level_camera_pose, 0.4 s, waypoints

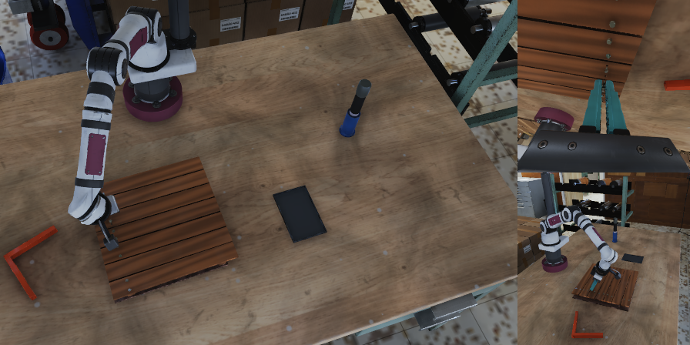R -275 1138 570, -5 91 41, -92 11 -37, 6. Camera 1210, 7 85 52, 100 -8 0
R431784392495591541408511463006

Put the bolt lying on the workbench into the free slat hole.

R431786392494591541407510464000
